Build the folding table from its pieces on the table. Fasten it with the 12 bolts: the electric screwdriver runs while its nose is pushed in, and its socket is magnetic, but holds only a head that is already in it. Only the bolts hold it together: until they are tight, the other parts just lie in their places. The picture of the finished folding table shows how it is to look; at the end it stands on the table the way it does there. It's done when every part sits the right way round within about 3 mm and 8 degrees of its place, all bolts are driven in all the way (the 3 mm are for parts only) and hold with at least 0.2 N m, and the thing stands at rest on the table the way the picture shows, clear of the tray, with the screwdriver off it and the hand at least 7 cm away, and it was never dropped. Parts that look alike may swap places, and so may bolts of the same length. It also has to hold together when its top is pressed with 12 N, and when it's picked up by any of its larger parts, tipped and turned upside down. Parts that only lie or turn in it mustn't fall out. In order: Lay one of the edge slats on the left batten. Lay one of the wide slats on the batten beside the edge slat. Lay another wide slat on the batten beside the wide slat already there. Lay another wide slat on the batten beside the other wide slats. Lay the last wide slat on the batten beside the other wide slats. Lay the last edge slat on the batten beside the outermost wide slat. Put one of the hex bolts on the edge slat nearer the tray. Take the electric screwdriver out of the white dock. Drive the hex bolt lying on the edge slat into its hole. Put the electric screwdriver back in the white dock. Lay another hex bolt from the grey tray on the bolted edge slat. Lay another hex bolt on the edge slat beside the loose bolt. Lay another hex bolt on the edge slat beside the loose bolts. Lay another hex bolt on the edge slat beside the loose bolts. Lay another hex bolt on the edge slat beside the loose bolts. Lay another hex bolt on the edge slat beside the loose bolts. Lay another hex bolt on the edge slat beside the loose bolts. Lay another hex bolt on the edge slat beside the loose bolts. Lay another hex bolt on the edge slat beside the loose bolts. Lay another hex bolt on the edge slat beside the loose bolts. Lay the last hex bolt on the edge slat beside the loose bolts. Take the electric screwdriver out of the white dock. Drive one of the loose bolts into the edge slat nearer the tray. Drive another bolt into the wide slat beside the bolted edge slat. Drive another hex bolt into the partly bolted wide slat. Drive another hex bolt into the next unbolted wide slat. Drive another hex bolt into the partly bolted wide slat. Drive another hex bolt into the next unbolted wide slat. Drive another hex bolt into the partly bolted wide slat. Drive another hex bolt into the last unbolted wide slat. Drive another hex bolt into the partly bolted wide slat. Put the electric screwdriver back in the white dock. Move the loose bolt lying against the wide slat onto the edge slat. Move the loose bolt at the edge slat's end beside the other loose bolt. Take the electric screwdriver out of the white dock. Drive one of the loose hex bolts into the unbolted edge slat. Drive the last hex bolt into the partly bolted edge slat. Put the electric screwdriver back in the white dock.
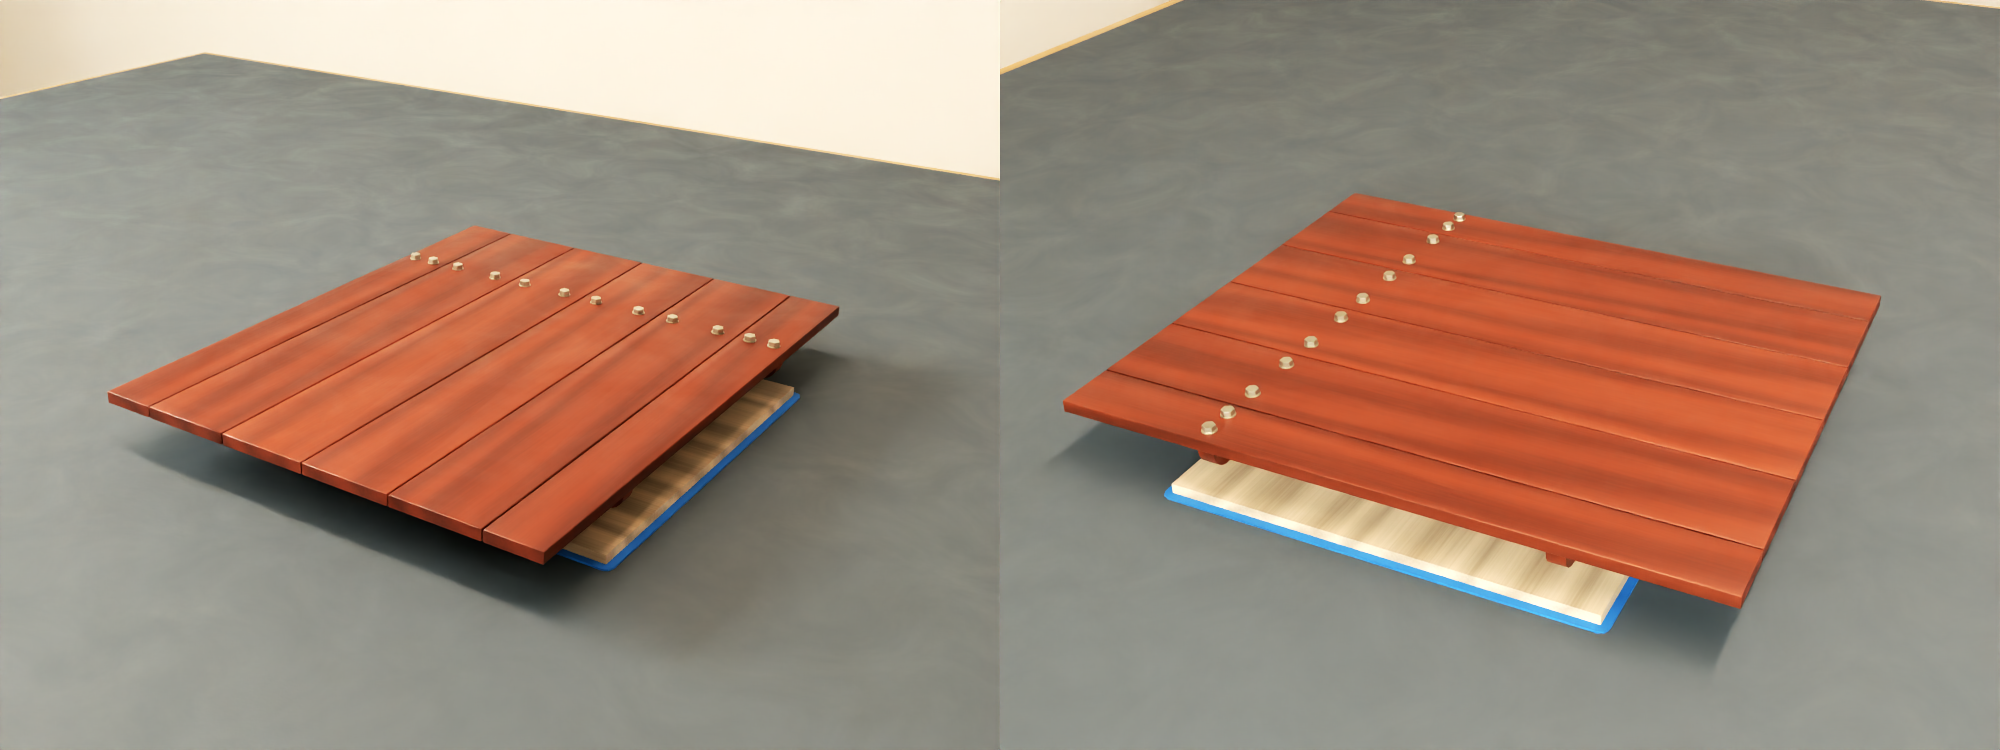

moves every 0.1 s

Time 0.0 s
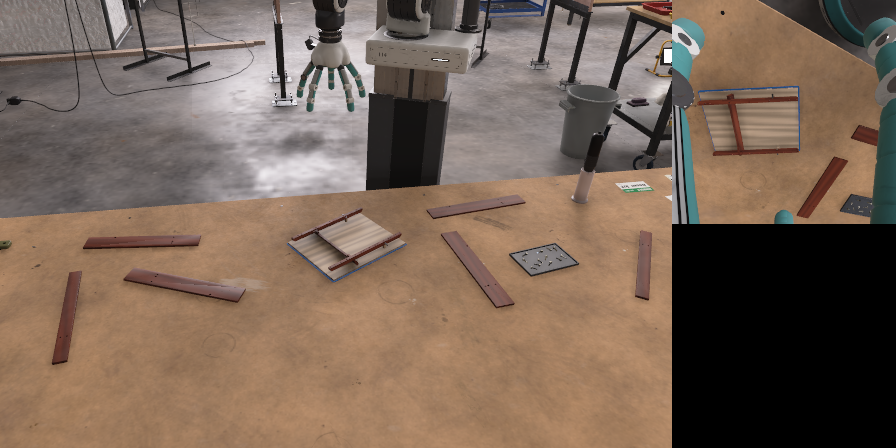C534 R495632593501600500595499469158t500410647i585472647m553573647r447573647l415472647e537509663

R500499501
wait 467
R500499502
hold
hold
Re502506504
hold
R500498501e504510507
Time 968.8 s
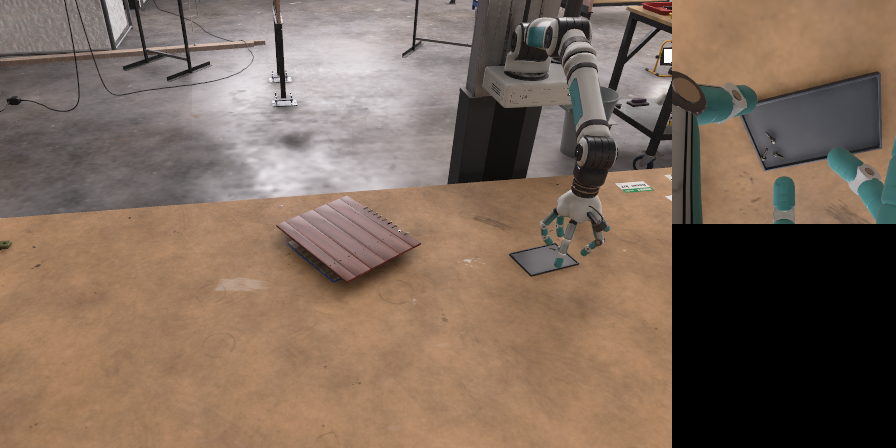C534 R644698516500600501435499576070t500457645i613464629m525535645r475535645l387463629e653598610

R500496497499500499500
hold
hold
hold
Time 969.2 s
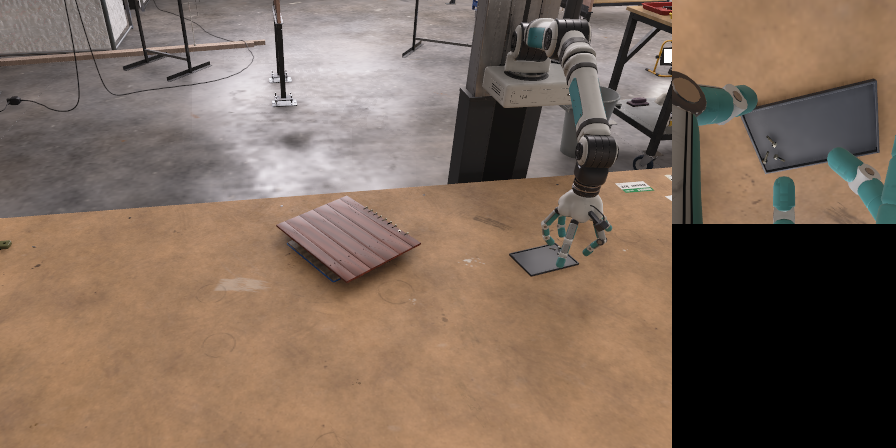C534 R644698515501600500435501576070t500457645i613464629m525535645r475535645l387463629e652599610

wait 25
Rt500501499m499499499r501499499
R500500507501500501500t500505495m497496495r503496495
R499501515502501502500t500505494m497496494r503496494
R499502525504501503500t500505494m497496494r503496494
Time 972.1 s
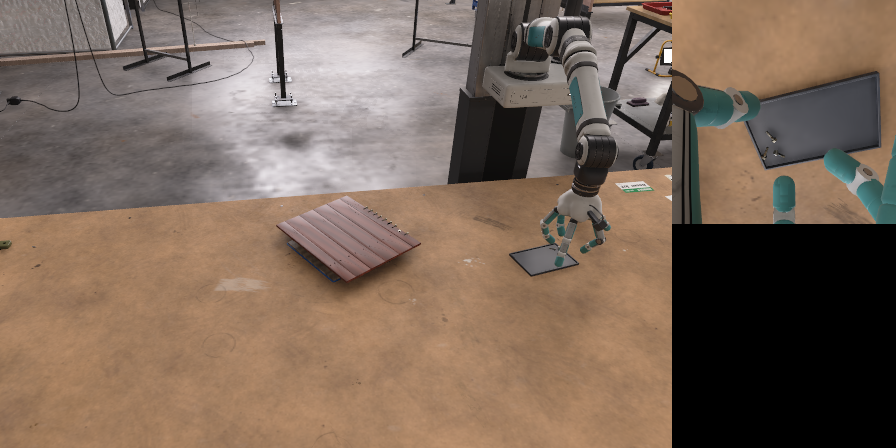C534 R644698517499600501436499577061t500461641i613464629m523531641r477531641l387463629e653596611

R498504535506501505500t500504498m499498500r501498500
R498512536506501505500t500510496i497501503m495493498r505493498l504502504
R498521530505501505500t500515493i494502505m492489496r508489496l506502505
R498524518i494502505m493490495r507490495l506502505
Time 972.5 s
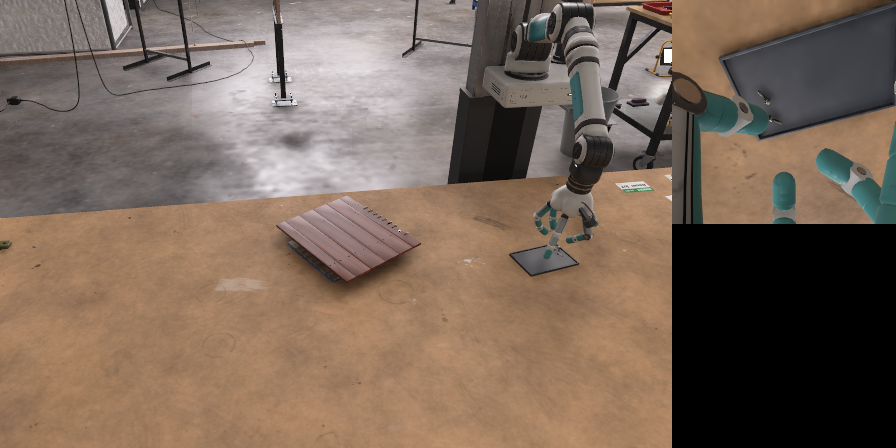C534 R643704531493599509438488577042t500472635i610464632m518524638r482524638l390464632e654589613

R499520507t500505497i494502505m496495497r503495497l506502505
R499512501t500491503i506498495m503504497r497504497l495498495
Rt500487504m506509501r494509501
Rt500489504m506509503r494509503
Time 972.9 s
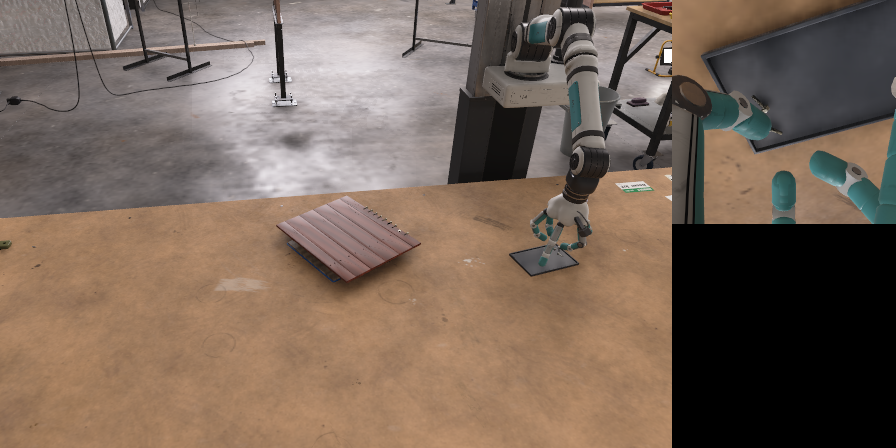C534 R643710533492599510438487577043t500470635i611464631m517524634r483524634l390464631e654592612

hold
hold
hold
hold
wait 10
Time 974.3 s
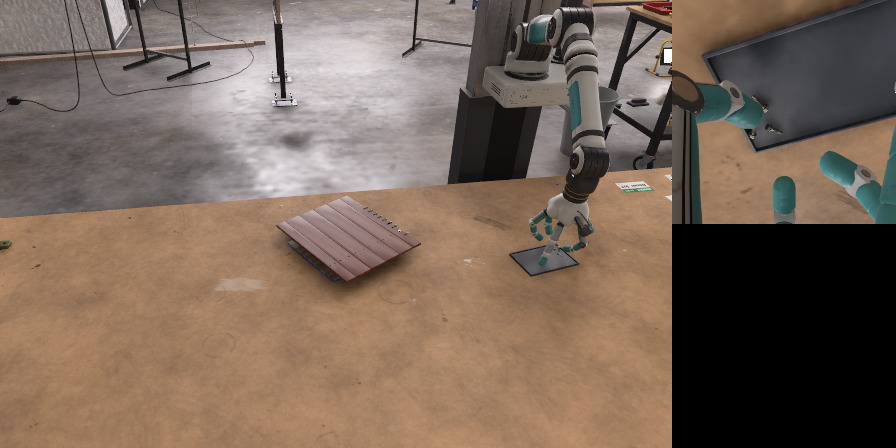C534 R643710533492599510438487577055t500464637i613463629m521529637r479529637l388463629e654592612

R500504501
R500510501501499500500
R500512501
R500510501
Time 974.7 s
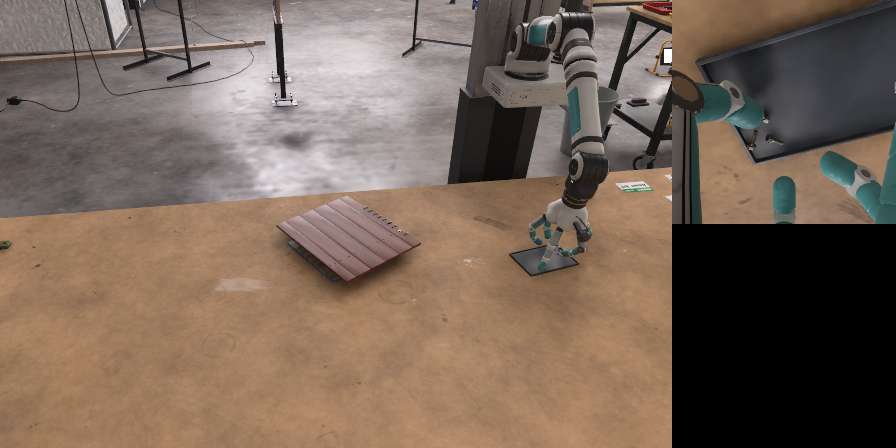C534 R643714533492599511437486576055t500464637i613463629m521529637r479529637l388463629e654595611

R498505502
R497502504
R496500506
R496500506t500500499
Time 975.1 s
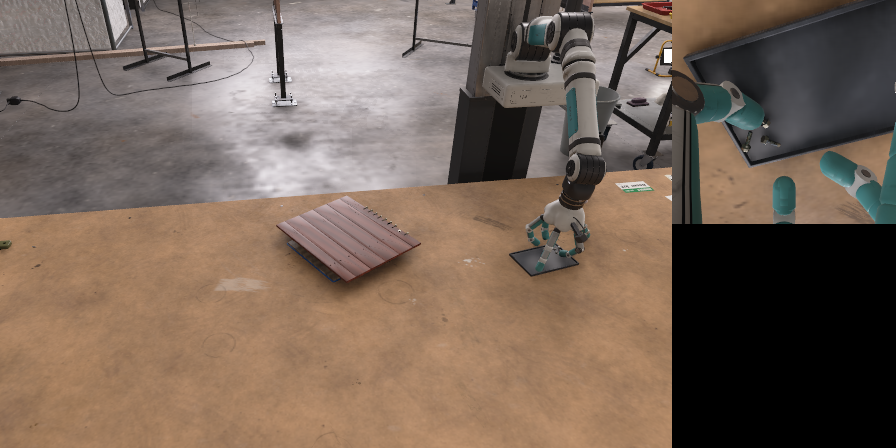C534 R642715534492599511437486577055t500465636i613463629m521529637r479529637l388463629e654595611

R495500506
R495500506
R496498506t500498501
R498496505
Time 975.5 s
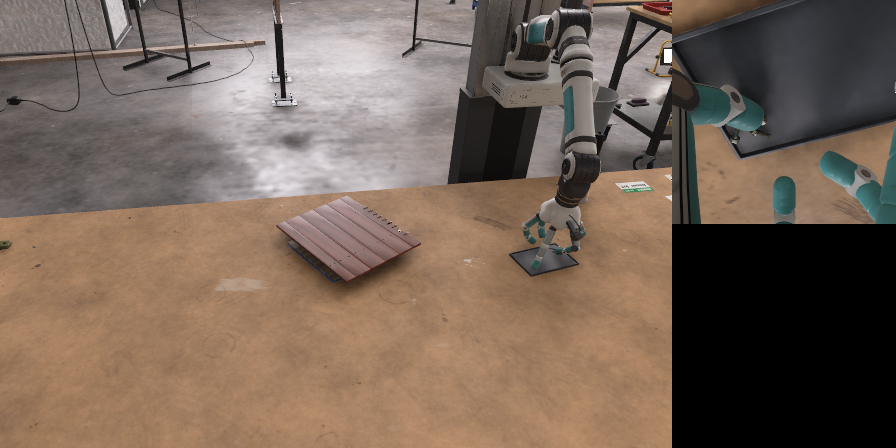C534 R640715536492599511437486577055t500464636i613463629m521529637r479529637l388463629e653593612

R499490502t500498502
R499483500m501500501
R501478491498500499500t500498504m503503505r497503505
R503476478496500497500t500494508m504506508r496506508
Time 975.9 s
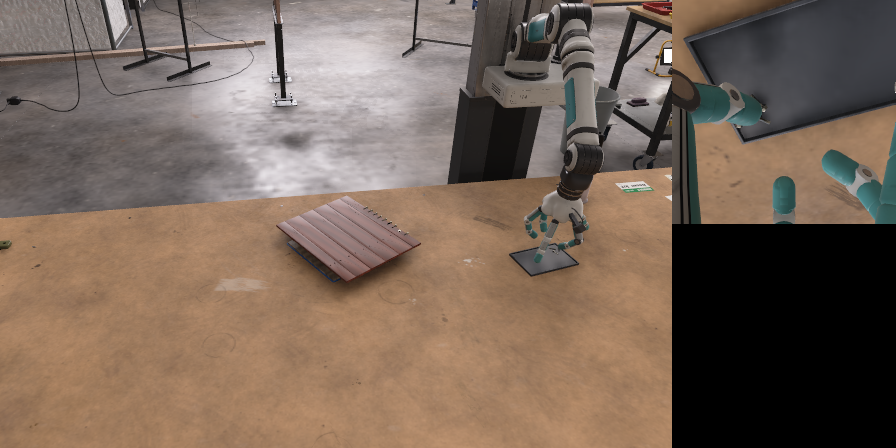C534 R640708534493599509437489577061t500462640i613463629m523531640r477531640l388463629e653590613

R504475467495500495500
R504477463494500495500
R504481468494500496500
R503485478496500497500
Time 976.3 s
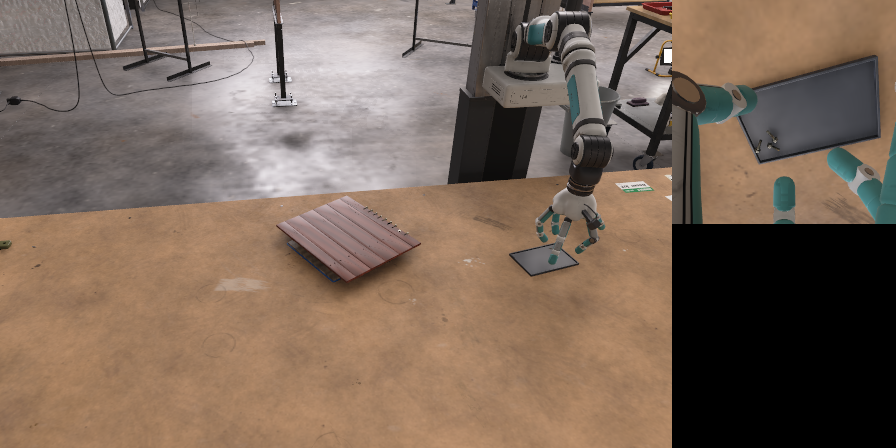C534 R643699519499600501437498577070t500457645i613463629m525535645r475535645l388463629e652594612

R501490488498500498500
hold
hold
hold
hold
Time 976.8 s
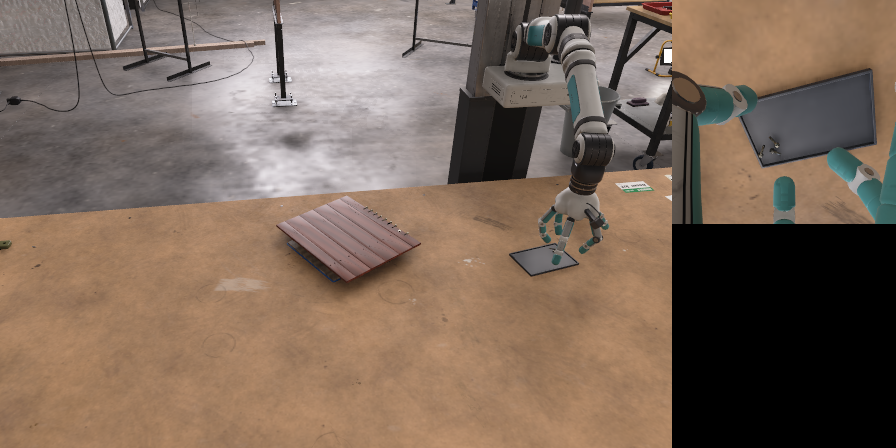C534 R643697517500600500436500577070t500457645i613463629m525535645r475535645l388463629e652596611

hold
hold
hold
hold
hold
hold
hold
hold
hold
hold
hold
R500499501
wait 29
Rt500501500m500499500r500499500
R500499502500497500500t500504495m498496495r502496495
R500499502500491500500t500506494m497495494r503495494
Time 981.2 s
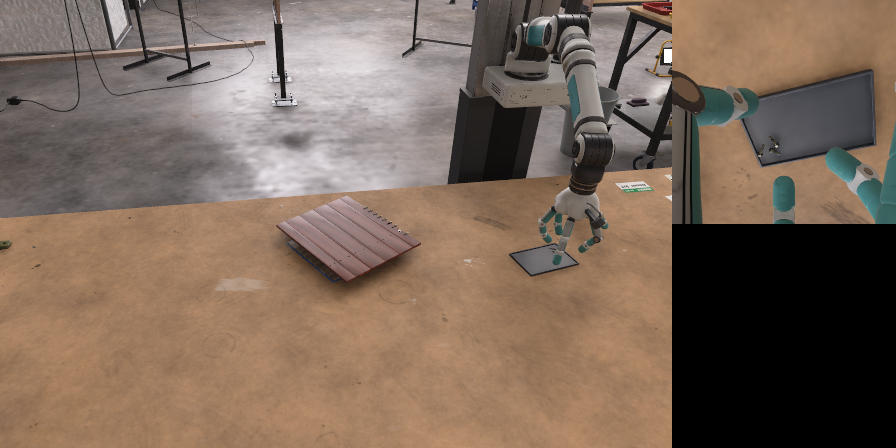C534 R643698517500600500434500575064t500460642i613463629m523532642r476532642l388463629e652596611

R500500503500482500500t500507491m496494491r504494491
R500500505500473500500t500505494
R500500506500468500500t500506494m497496494r504495494
R500499506500466500500t500508497m496494497r505494497
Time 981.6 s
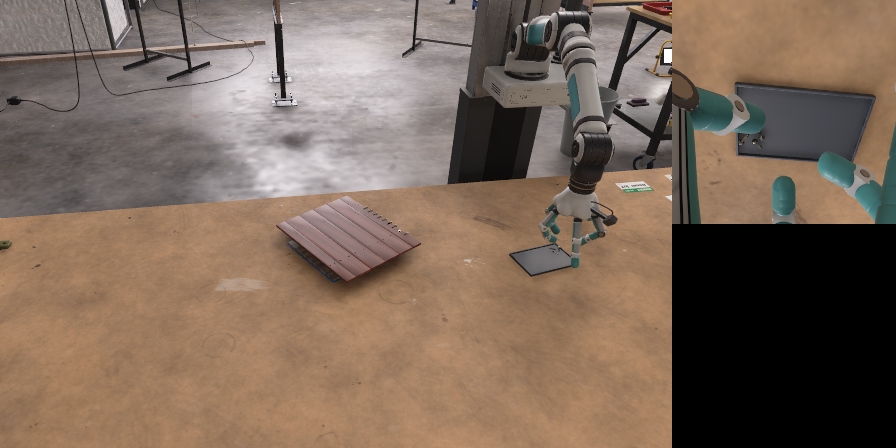C534 R643698519500600500410500543048t500468634i613463629m519526634r481526634l388463629e652594612

R500500506501465500500t500507498m494492498r506492498
R500500506501465500500t500506499m494492499r506492499
R499500506501465499500t500504499m494492499r506491499
R499499506501465499500t500504500m497496500r503496500
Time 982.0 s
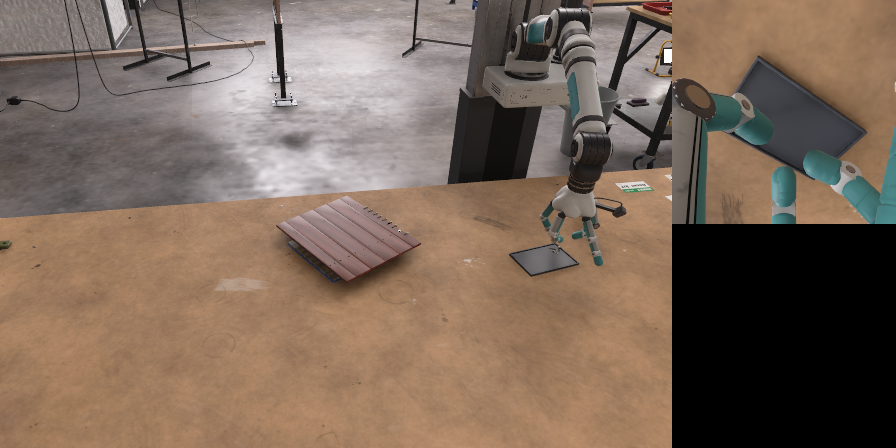C534 R643698521500600501400500492027t500476632i613463629m512517633r488516633l388463629e652592612

R499499506501465500500t500505500m497496500r503496500
R500500506501465500500t500505500m497497500
R500500506501464500500t500504500
R500500507501464499500m500499500
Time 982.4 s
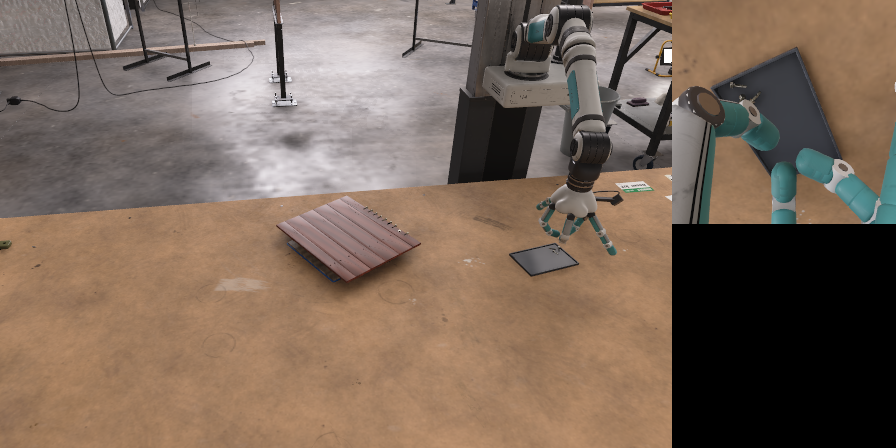C534 R643699523499600502418500443019t500481632i613463629m510514633r490514633l388463629e652591613

R500500507501465499500t500503498i499500501m498496498r503496498l500501501
R500500506501465499500t500507495i496501504m495493495r505493495l502501503
R500499506501465500500t500509494i493502506m494492494r505492494l506502505
R500499506501465500500t500506496i493502506m497496496r503496496l506502505
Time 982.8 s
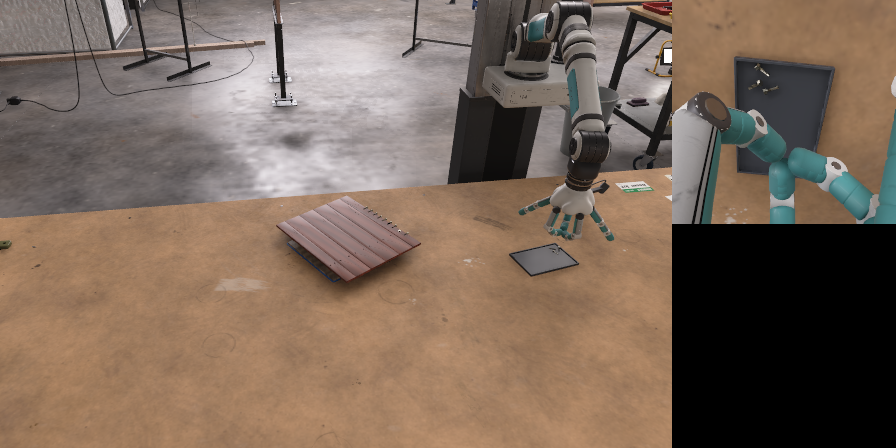C534 R643699526498600502457502410004t500489627i608465634m506507629r493507628l391465633e652589614

R500500506501465499500t500496504i504499497m503505503r498505503l498499498
R499501507501465499500t500494506m503506504
R499500506501465499500
R500500506502465499500
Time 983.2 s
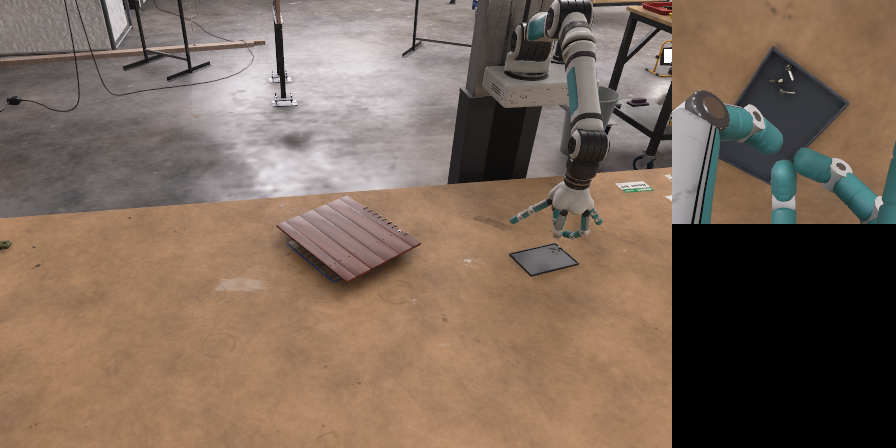C534 R643699528498600503508503400014t500484632i612464630m509512632r491512632l388463630e652587615

R500500506502465499500r499501501
R500500506501465499500
R499506506501468499500
R499516506501473500500
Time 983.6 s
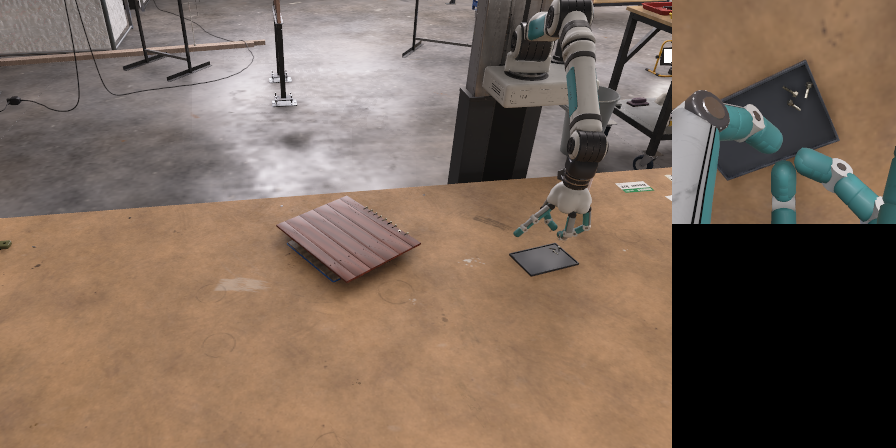C534 R643702530498600504554504416015t500484633i613463629m509512632r491513632l388463630e652586615

R499523504501482500500
R500523503500492500500
R499516502500498500500
hold
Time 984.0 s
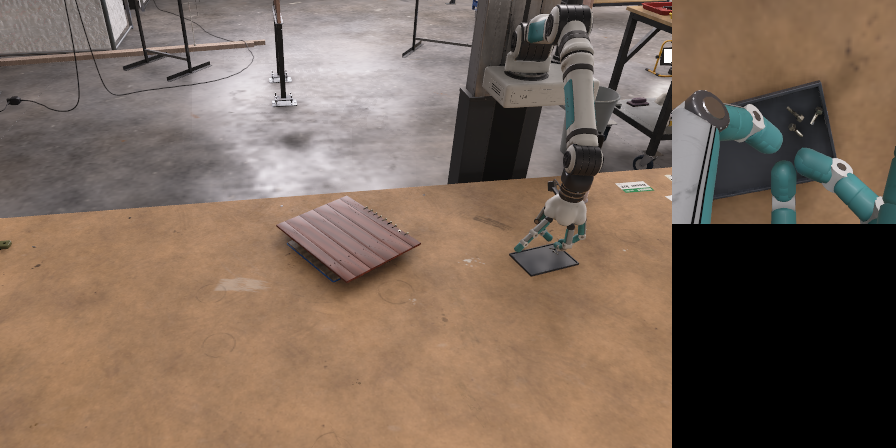C534 R642710531497600504563505423015t500484633i613463629m509512632r491513632l388463630e652590613

R500500500
hold
hold
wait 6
R500501502499499500500
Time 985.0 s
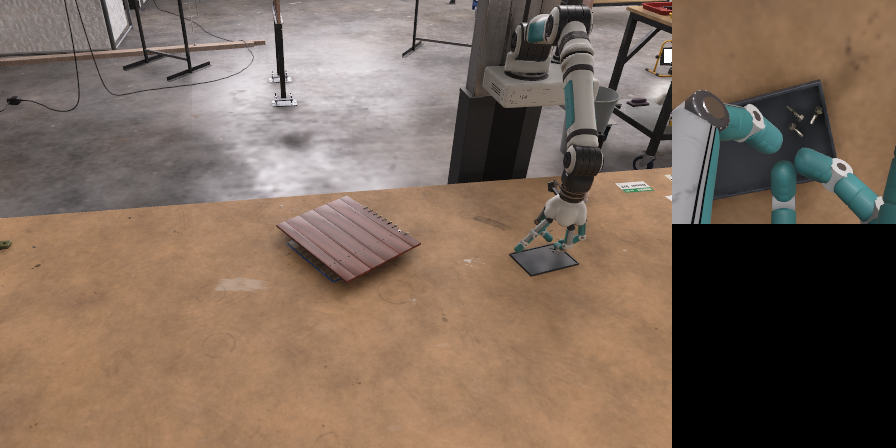C534 R642710531497600504563505423015t500484633i613463629m509512632r491513632l388463630e652591613

R501508503499496499500
R502513503498493498500
R502514502498494498500
R502511502499496499500
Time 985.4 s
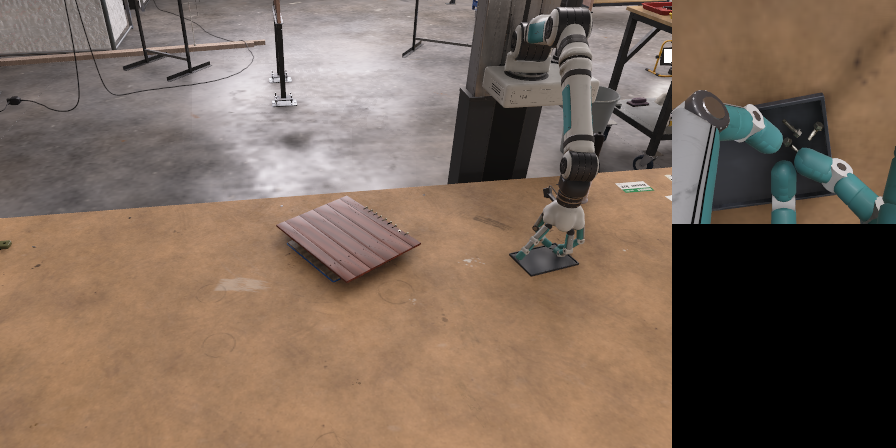C534 R643716532499600502569502428015t500484633i613463629m509512632r491513632l388463630e652592612

R501509502
R501507501
hold
R500501501
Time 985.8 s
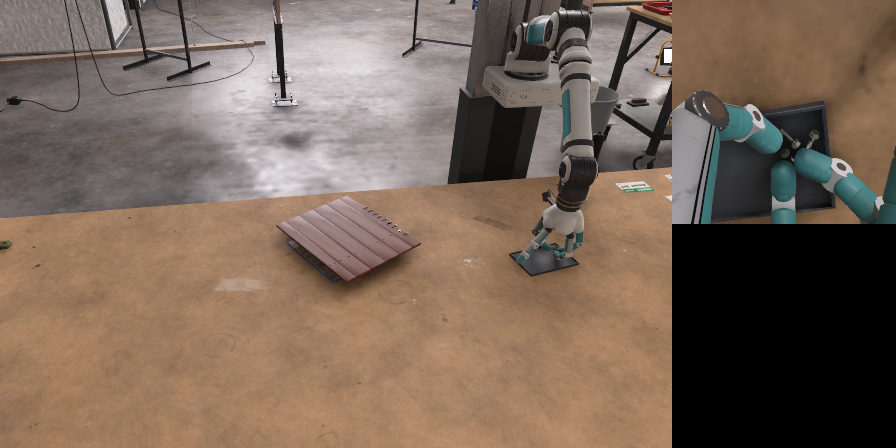C534 R644718532499600502570502428015t500484633i613463629m509512632r491512632l387463629e652594612

hold
Rm500501501r500501501
hold
Rt500502500m499499501r501499501
Rt500502499i499500501m499500500r501499500
Rt500504497i496501504m498498498r502498498l504502503
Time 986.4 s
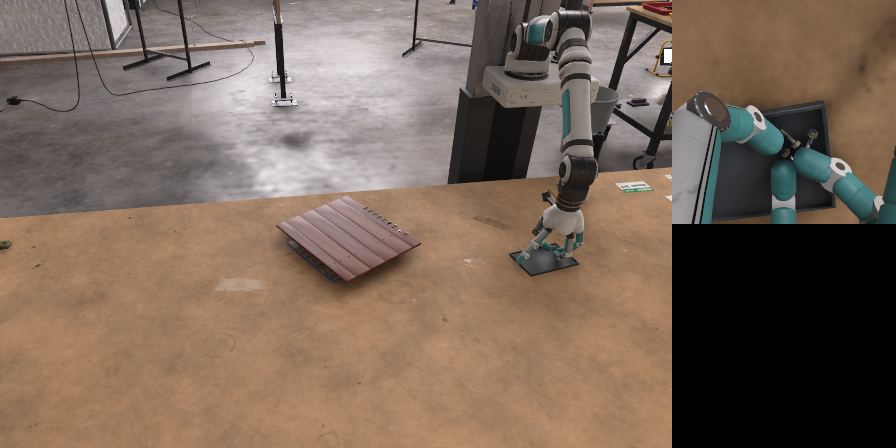C534 R644718532499600501570502428013t500486632i613463629m509511632r491511632l387463629e652594612

Rt500505496i494502505m497496497r503496497l506502505
Ri494502505l506502505
R500499501t500502500i494502505m498498499r502498499l506502505
Rt500499501i494502505m499500500r501500500
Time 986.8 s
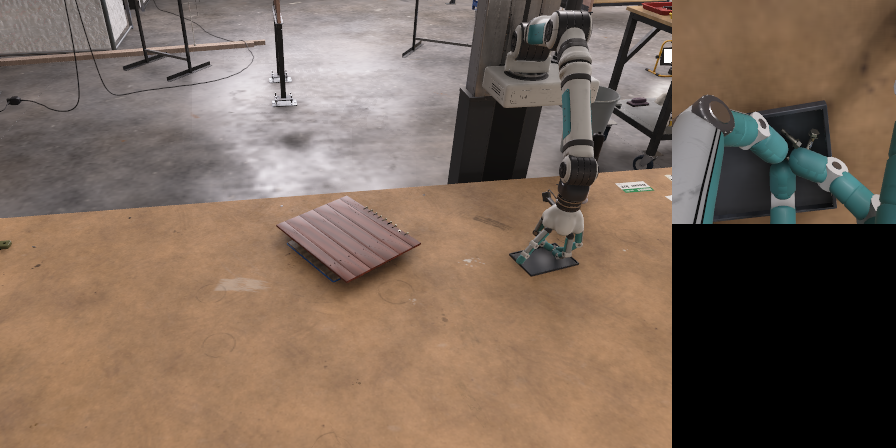C534 R644718531498600501570502428006t500490629i606466635m507509630r493508630l389464631e652594612

Rt500500501i494502504l506502505
Ri498501502r501500500l506502505
hold
Rt500498502m500501501r500501501l506502505
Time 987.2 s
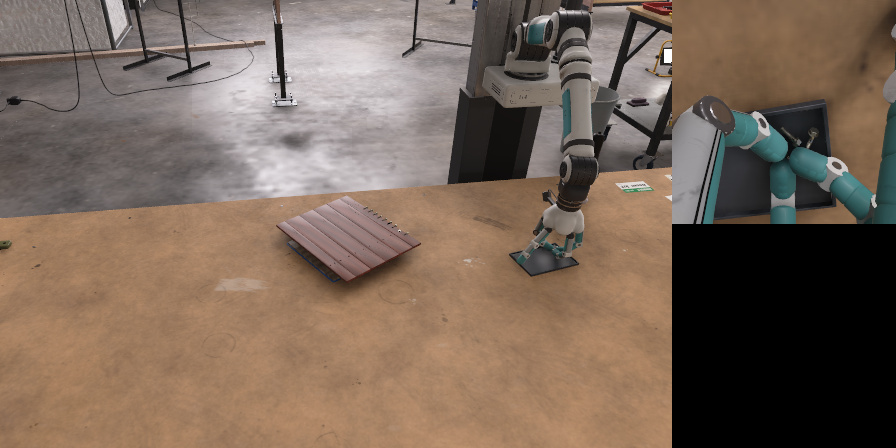C534 R644718531498600501570502428006t500490630i603467638m507509631r493509631l391464632e652594612

R500501502500500499500i504499497r500502501l505502504
R500502503i505498496m500501501l504502504
Rt500498501i511496490m501502501r499502501l496499497
Ri507497493m501502501r499501501l496499497
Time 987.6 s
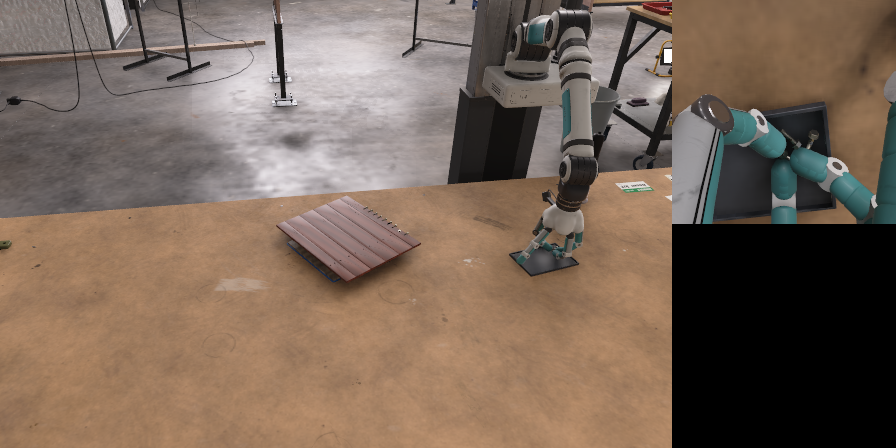C534 R644718532498600501570502428009t500487632i609465633m507510632r492510632l389464631e652593612

Ri504499496
Rm501502502l497499497
R500501501500500499500l500500499
Rt500501500r500500501l501500501
